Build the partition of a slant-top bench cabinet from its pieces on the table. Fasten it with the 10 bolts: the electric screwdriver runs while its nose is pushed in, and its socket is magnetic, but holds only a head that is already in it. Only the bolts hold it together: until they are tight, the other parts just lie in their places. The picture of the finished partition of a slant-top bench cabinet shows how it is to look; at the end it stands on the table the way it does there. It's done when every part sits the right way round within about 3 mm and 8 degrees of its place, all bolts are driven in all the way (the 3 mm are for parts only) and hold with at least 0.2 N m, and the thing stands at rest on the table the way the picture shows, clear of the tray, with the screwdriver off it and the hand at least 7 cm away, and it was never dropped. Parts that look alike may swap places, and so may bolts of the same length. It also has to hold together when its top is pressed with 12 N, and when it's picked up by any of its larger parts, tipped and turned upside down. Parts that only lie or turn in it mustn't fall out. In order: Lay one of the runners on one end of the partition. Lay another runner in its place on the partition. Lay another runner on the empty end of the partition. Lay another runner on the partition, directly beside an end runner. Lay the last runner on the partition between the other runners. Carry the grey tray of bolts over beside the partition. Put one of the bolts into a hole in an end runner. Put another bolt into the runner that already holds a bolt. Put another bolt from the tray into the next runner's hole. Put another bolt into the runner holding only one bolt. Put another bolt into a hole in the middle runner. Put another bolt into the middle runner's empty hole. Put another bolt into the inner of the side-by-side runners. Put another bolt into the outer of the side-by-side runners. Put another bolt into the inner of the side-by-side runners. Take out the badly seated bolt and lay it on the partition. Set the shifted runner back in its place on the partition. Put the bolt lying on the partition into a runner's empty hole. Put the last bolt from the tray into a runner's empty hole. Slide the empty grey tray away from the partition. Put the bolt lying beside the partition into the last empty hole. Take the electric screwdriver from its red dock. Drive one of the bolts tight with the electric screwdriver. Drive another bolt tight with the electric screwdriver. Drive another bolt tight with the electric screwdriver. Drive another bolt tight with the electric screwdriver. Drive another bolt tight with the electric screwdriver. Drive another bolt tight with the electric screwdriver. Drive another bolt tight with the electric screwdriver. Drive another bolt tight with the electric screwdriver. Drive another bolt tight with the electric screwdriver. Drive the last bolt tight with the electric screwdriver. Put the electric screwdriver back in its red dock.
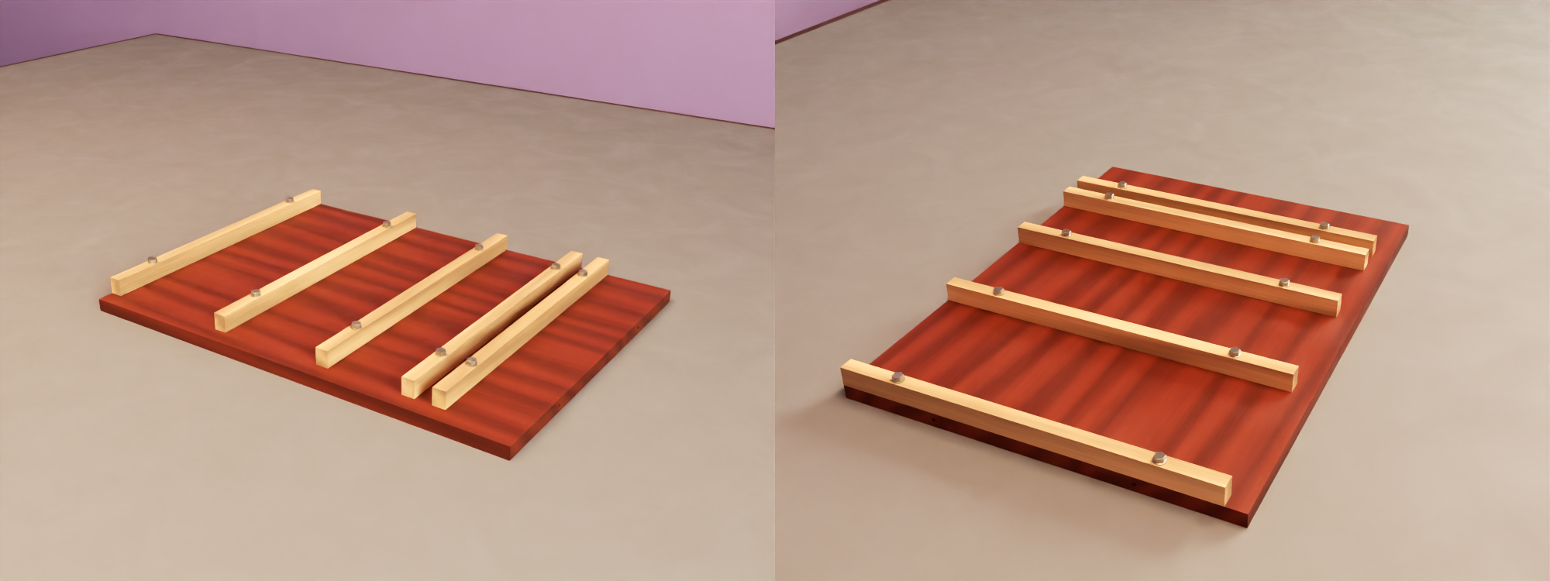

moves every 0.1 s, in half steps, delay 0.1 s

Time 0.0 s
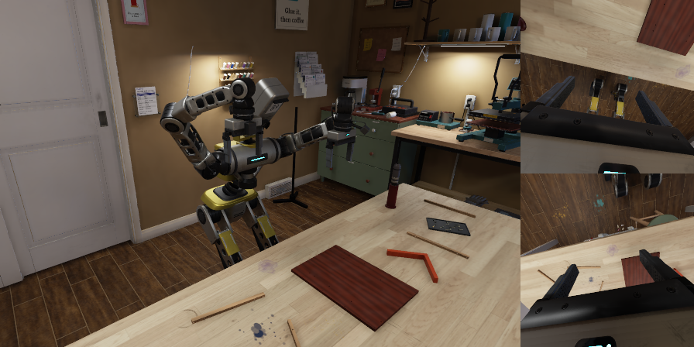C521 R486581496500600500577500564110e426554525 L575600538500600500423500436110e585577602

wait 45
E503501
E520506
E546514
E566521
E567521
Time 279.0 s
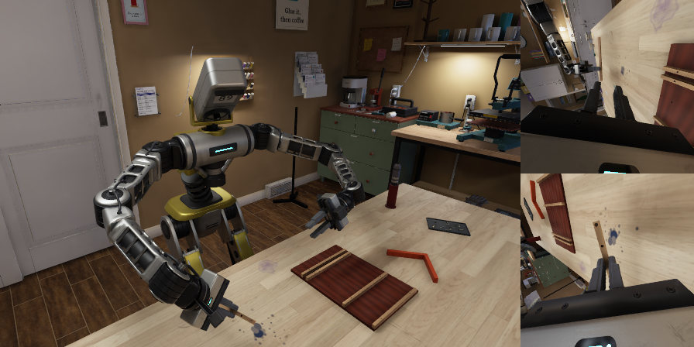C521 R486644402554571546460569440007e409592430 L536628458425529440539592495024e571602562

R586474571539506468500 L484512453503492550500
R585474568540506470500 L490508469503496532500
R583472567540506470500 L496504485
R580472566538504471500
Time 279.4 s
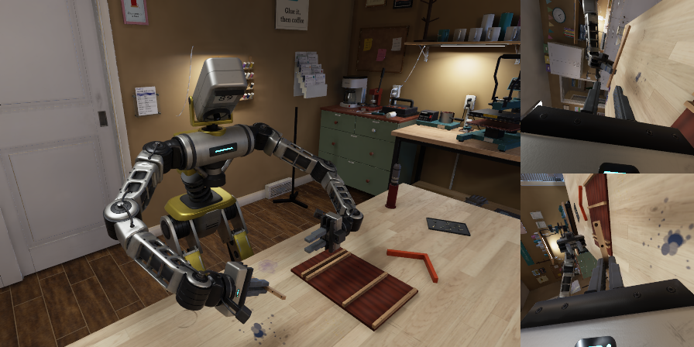C521 R505639417570540559476591466007e414601431 L533631448423501436502600500024e563615553

R573470561535502472500e534538512
R566472553532502478500 Le505498503
R550480539525502485500
R533488524516502490500
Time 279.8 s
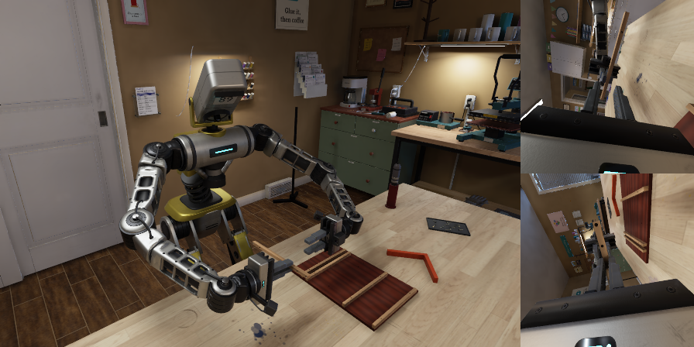C521 R523632432576506565496600495007e423611435 L533631447423500436500600500024e564615552

R515494509508502493500
L500502500499500502500
hold
hold
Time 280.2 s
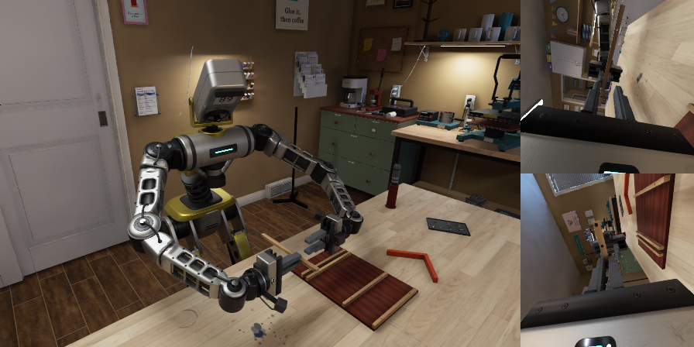C521 R526631434577499564500600501007e424613435 L533632447423500436500600500024e563615552

hold
R500500500
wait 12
L494500499
L486498496
L477498493501500498500
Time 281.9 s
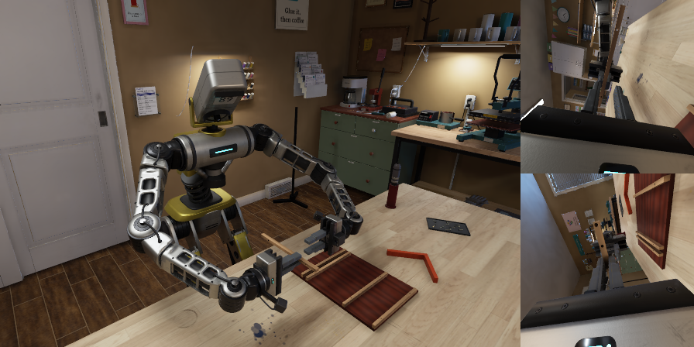C521 R526631434577499564500600500007e424613435 L532631447423500436500600500024e563615552

L469498490501502498500
L463498489
L461496489501502498500
L468498487
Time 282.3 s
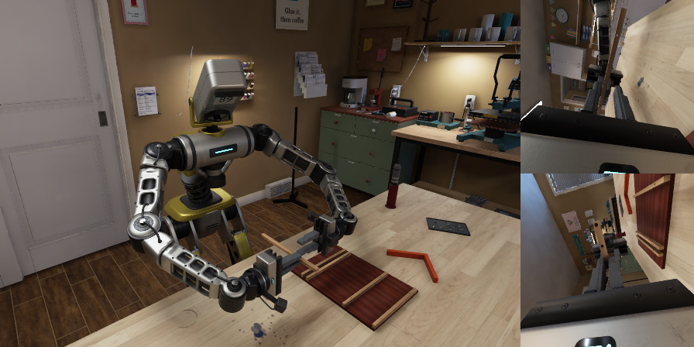C521 R526631434577499564500600500007e424613435 L525631445423501437501600500024e562616550

L474498486
L477500487
L483500490
L490500493
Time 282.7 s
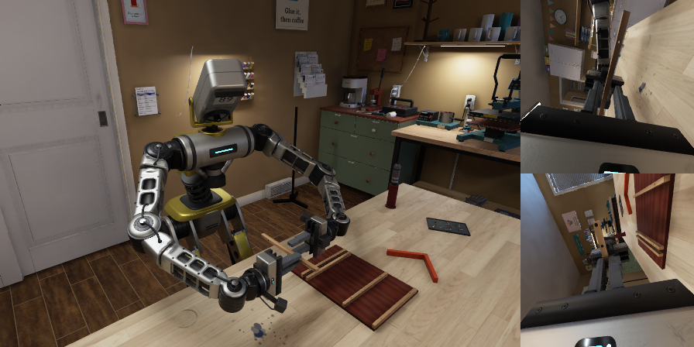C521 R526631434577499564500600500007e424613435 L520631442422501437501600500024e561616548

L493500497
hold
hold
L500500500500500500476
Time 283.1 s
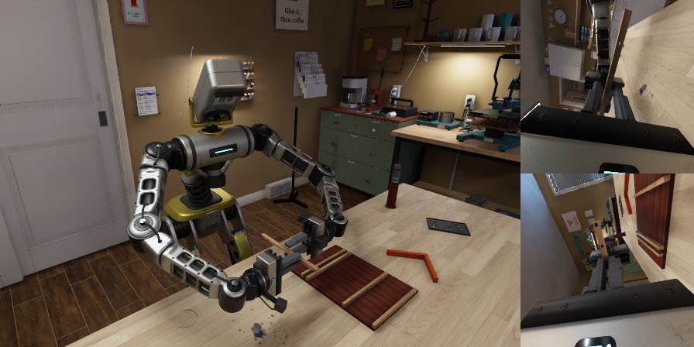C521 R526631434577499564500600500007e424613435 L518631441422501437501600500024e561616547

hold
hold
hold
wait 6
R500500500500500500520
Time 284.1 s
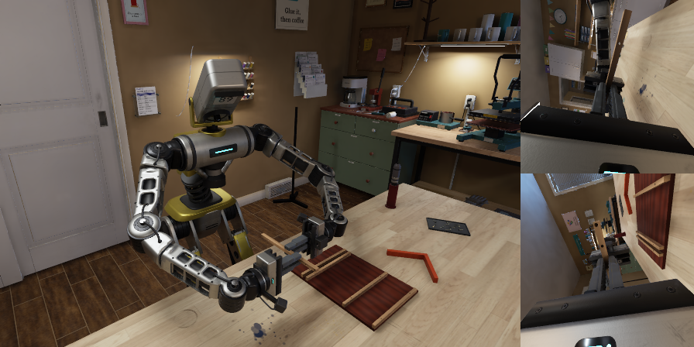C521 R526631434577499564500600500007e424613435 L518631441422501437501600501007e561616547

hold
hold
hold
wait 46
R496500498 L506502501506500501500
